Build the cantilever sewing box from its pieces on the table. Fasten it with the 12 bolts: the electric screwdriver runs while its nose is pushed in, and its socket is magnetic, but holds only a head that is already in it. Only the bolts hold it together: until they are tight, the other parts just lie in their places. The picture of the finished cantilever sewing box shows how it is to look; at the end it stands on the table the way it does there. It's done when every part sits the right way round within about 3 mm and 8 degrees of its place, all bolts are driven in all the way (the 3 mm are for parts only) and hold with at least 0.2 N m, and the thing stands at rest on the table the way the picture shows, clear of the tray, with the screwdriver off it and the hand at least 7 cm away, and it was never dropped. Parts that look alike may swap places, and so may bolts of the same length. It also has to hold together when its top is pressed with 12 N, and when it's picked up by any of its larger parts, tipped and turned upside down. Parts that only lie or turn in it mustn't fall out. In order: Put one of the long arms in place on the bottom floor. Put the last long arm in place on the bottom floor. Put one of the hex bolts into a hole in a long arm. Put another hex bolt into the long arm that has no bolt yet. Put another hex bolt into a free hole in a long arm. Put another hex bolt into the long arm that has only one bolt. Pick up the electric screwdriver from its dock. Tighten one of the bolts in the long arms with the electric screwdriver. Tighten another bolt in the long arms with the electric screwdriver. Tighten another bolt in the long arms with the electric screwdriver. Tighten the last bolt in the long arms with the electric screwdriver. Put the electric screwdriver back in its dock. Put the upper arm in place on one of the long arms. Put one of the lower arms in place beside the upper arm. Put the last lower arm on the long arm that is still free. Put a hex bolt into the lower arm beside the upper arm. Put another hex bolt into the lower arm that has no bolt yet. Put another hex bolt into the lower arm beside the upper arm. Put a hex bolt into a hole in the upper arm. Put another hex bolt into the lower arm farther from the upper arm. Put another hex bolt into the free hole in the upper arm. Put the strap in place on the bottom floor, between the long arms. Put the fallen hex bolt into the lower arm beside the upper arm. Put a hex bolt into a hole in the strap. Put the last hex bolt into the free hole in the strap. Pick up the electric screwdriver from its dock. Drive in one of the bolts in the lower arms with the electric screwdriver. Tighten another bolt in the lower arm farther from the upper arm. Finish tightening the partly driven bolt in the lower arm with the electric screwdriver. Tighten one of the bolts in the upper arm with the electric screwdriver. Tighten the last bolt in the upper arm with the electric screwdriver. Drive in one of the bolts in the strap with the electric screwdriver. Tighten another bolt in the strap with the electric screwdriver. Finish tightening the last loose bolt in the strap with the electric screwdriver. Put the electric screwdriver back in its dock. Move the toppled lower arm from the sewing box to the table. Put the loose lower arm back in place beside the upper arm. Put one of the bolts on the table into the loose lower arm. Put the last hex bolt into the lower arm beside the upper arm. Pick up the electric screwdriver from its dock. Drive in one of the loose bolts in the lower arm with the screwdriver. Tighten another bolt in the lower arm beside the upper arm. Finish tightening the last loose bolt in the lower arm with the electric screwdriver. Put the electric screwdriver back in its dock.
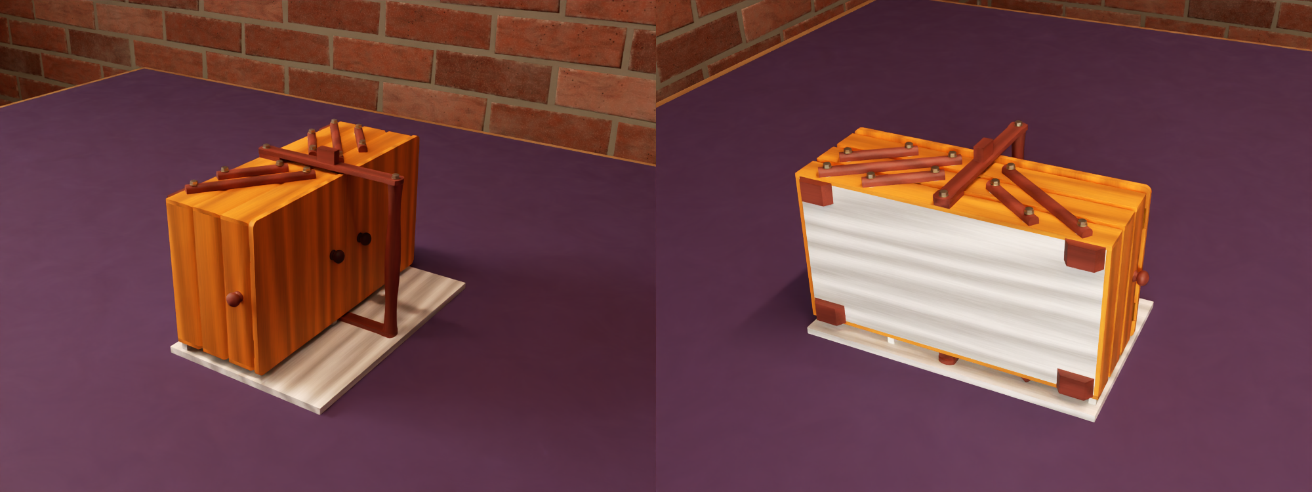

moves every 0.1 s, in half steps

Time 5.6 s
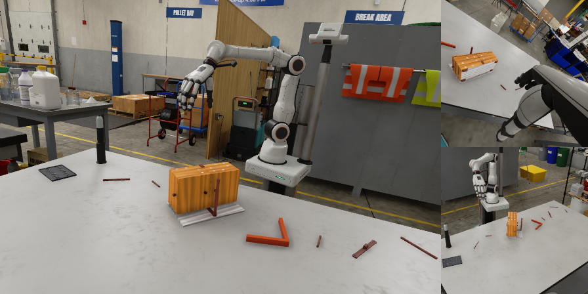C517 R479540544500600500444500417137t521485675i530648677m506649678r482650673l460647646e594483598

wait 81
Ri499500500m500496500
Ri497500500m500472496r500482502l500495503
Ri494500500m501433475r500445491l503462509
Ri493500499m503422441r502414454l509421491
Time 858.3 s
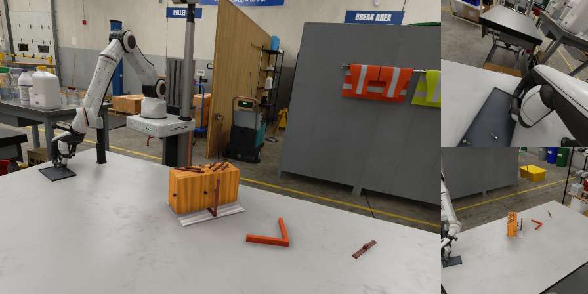C517 R323622518488597478420504559000t524558655i526576657m509561605r486558594l470555585e380476574

R501498502t500499500m500500498r500500498l501501498
R506498502t500500499i500499500r500500497
R508498502t500501500m500501498l500500498
R510498503l500500499
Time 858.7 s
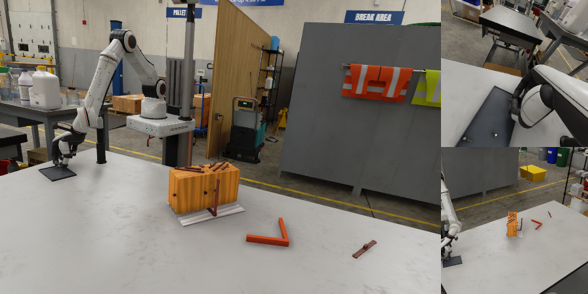C517 R324622518489597478420504559000t524557654i526576657m509562603r486557591l470556582e380476574

R509498504m500500499r500500499
R509498504
R510498503i500499499
R508498502
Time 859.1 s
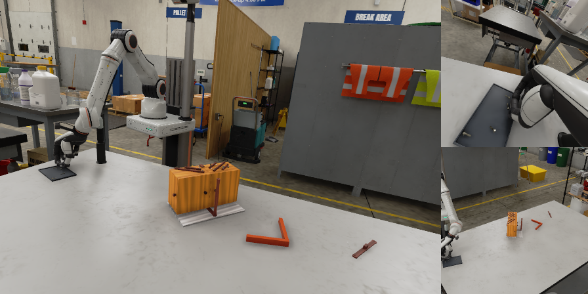C517 R327621518488597478420504559000t524557655i526576657m509562602r486557591l470556582e381476574

hold
hold
Ri500499500
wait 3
Rt500499500i500502500m500500501r500500501l500500501
Rt500497500i500504500m499500503r500500502l500500502
Rt500496500i499505500r500500503
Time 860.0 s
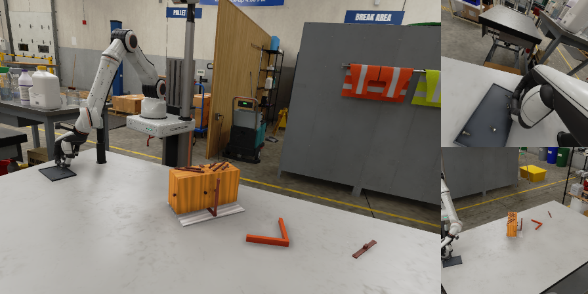C517 R327621518489597478420504559000t524555655i526578657m509562604r486557592l470556583e382476574

hold
hold
R503494505
R508486510501500502500
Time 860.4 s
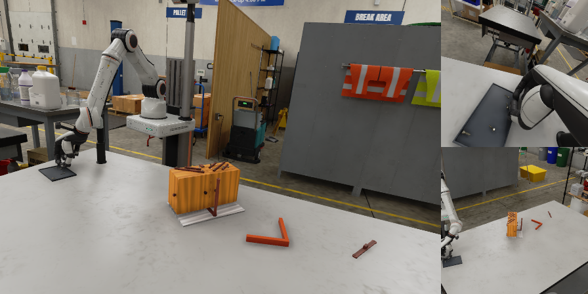C517 R327621519488597478420504559000t524553655i526580657m509562605r486557594l470556584e382475574

R510484517503500505500
R513490520
R512496518
hold
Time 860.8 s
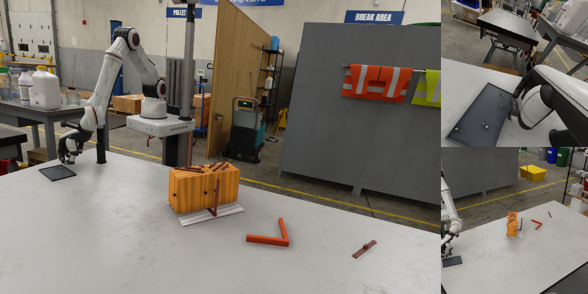C517 R329619522486597479420501559000t524553655i526580657m509562605r486557594l470556584e384473576

hold
hold
hold
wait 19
R497498497500508500500
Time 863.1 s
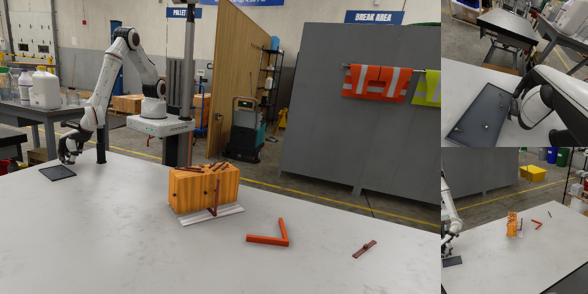C517 R329619522487597480420501559000t524553655i526580657m509562605r486557594l470556584e384473576

R492498490500516500500
R489498487500520500500
R489498487500520500500
R492498492500514500500
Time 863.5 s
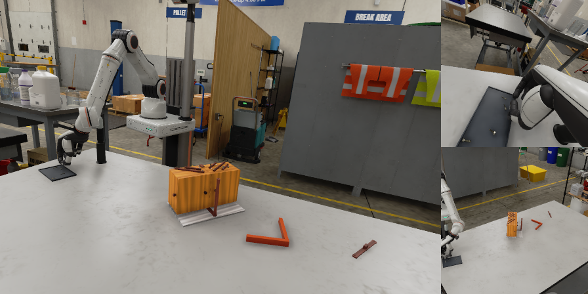C517 R328619520484597482427501569000t524553655i526580657m509562605r486557594l470556584e383477573

hold
hold
hold
hold
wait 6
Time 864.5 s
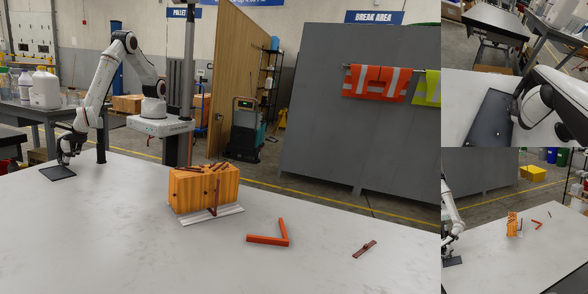C517 R327619519483597482430501572000t524553655i526580657m509562605r486557594l470556584e382477572

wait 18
R498500501499500498500
R491500496493500494500
R483500487490498491500
R480504489490498491500
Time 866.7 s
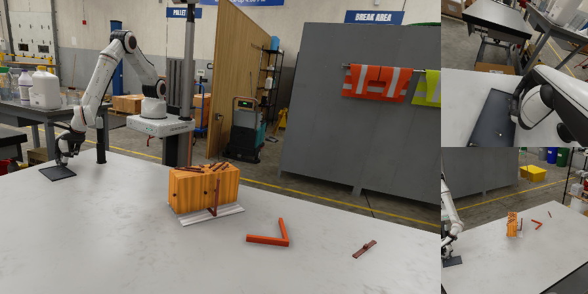C517 R326619518486597479430505571000t524553655i526580657m509562605r486557594l470556584e380477573

R484510492490500491500
R490510497
R498508501
hold
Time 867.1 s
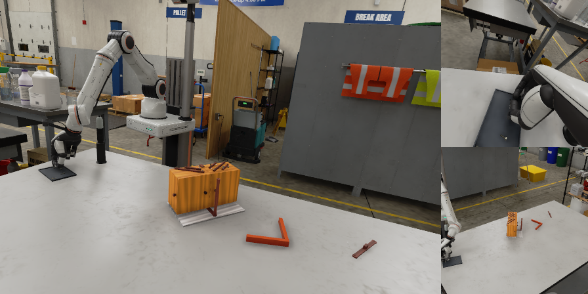C517 R323621516491596474430512571000t524553655i526580656m509562605r486557594l470556584e378477574

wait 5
R501500502i499502502
Rt500504500i500499501
Rt500506500i500496501
hold
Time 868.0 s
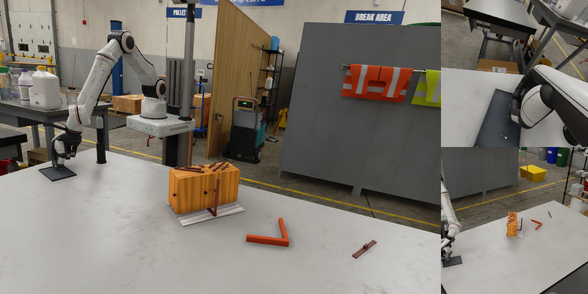C517 R323621515491596474430512571000t524554655i526579657m509562605r486557594l470556584e378477574

Rt500504500i500495500
Rt500500499i500499499m500501500r500500499
R500498500t500501499i500499499m500501499r500500498l500500499
R501496498i500499499m500500498
